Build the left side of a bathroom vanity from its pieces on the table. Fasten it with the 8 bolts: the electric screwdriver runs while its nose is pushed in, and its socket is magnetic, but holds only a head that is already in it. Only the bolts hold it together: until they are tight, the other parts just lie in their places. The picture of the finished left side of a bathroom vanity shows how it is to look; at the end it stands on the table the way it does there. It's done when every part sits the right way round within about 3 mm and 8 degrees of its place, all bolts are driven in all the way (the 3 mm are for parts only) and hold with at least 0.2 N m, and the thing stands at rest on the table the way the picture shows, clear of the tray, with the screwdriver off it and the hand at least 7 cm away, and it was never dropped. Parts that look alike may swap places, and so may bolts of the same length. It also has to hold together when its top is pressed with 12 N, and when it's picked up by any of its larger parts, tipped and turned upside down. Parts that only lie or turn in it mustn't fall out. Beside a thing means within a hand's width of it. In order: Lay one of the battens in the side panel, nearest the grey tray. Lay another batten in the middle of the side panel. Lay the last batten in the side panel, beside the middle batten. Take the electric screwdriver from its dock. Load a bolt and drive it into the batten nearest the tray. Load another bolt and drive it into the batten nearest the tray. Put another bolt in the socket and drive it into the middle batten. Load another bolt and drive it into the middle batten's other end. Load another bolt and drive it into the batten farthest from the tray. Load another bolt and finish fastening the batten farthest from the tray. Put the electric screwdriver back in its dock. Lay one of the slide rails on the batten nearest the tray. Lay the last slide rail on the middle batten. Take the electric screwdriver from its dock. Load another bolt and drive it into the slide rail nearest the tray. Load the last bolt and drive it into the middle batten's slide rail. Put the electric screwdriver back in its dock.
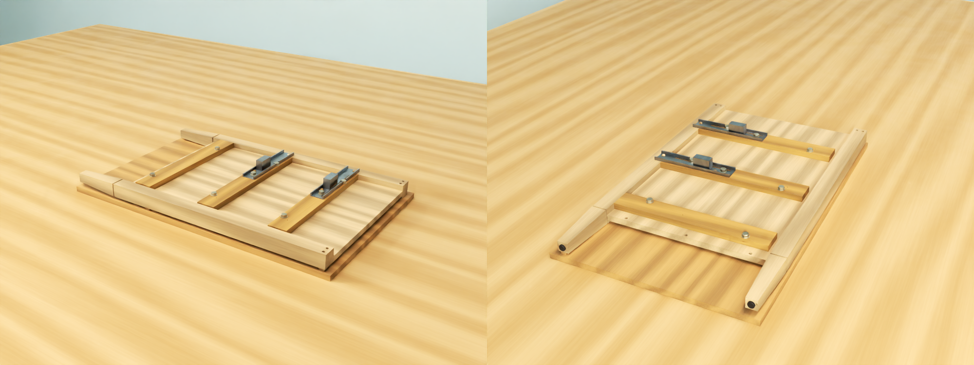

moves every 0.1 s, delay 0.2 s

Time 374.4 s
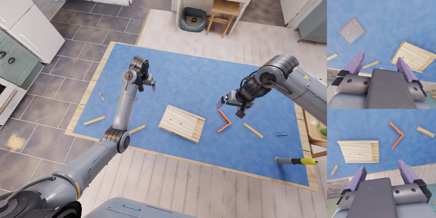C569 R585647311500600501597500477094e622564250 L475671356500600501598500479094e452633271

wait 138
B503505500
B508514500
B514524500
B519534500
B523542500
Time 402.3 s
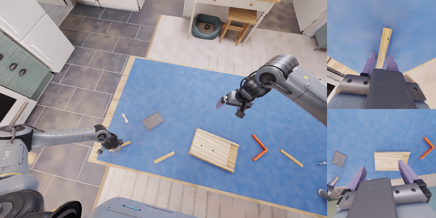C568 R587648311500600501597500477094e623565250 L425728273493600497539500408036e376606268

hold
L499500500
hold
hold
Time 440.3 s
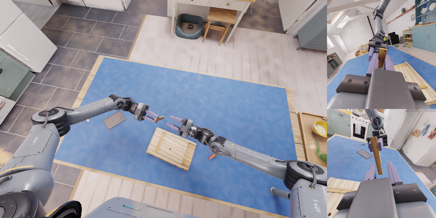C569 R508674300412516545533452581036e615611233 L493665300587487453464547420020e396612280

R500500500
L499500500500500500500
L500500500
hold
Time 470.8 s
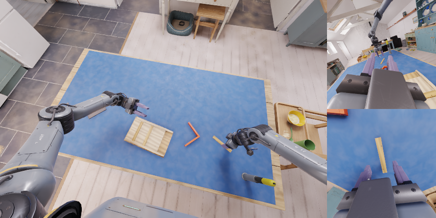C569 R605715272500600499570501572063e628592225 L476669311586482453467550420036e400613283

hold
hold
hold
hold
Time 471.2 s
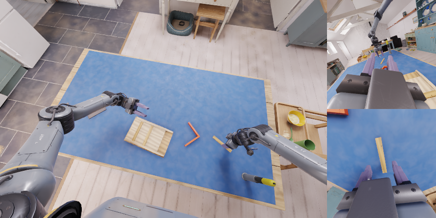C569 R605715272500600499569501572060e628592225 L476669311586482453467550420036e400613283

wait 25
R500500500500500500494
R500504500
R500509499500500500479
R500517499
R502524499501501500493
R502526498
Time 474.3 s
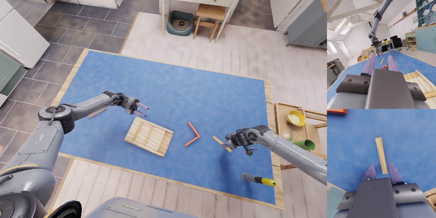C569 R606718271500600499569501572039e628593225 L476669311586482453467550420036e400613283

R501523499
R501520500
R501517500
R500513499
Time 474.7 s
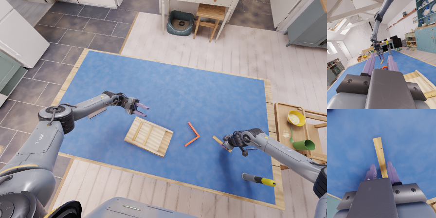C569 R606728271499600500570501572034e624599227 L476669311586482453467550420036e400613283

R500508500
R500504500
hold
hold
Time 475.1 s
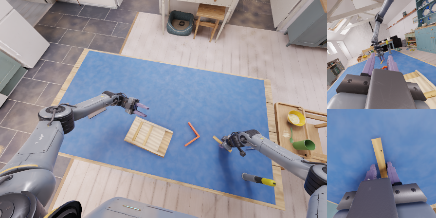C569 R606733271500600500570500572034e621603229 L476669311586482453467550420036e400613283

R500500500500500500466
hold
hold
hold
hold
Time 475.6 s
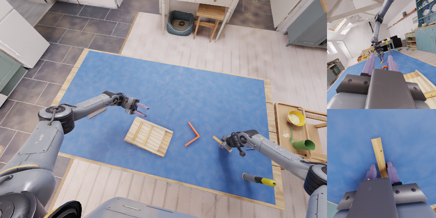C569 R606734271500600500570500572032e621603229 L476669311586482453467550420036e400613283

hold
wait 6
R500498501
R500493501e502493502
R500486501
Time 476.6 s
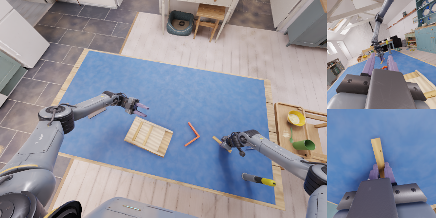C569 R606734271500600500570500572019e621603229 L476669311586482453467550420036e400613283

R501476501
R501469500
R501466501
R500469501
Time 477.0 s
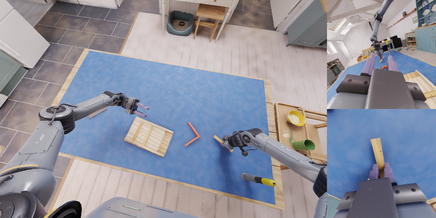C570 R607727268500600500569500572019e625600224 L477671306587482454468550420036e401614278

R500476501
R499485500
R499494499
R500499500
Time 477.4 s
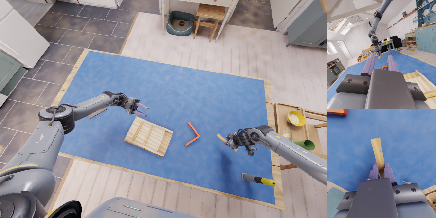C570 R607715268500600500569500572019e630593220 L477671306587482454468550420036e401614278

hold
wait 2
B500503500
B502513500
B504528500
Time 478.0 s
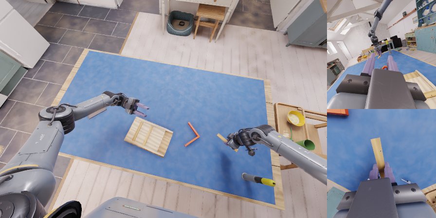C570 R607714268500600500569500572019e630592220 L477670306587482454468550420036e401614278

B506541501
B506549501
B507552501
B506547501
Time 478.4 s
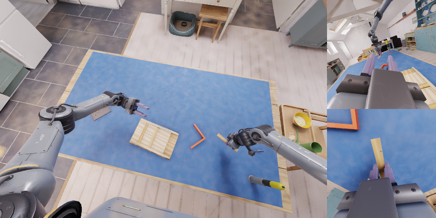C569 R600710273499600500569500573019e626588224 L469667311587482454468550419036e396611281

B505536501
B503521500
hold
hold
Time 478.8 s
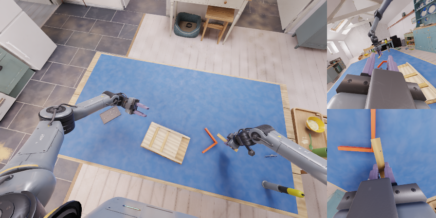C569 R605715275499600500569500572019e630593226 L474671313587482454467550420036e400615285

hold
hold
hold
hold
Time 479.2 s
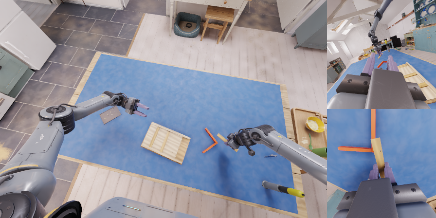C569 R603712271500600500570500572019e626590223 L473669310586482453467550420036e397612283

hold
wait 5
R499500500500499500500
R493501500500495500500
R484502499500490500500
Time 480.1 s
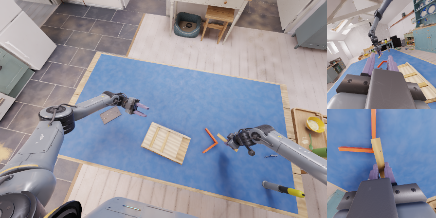C569 R603712271500600500570500572019e626590223 L473669310586482453467550420036e397612283

R472503498500482500500
R462504498500476500500
R457504497500473500500
R456503497500471500500e487505521
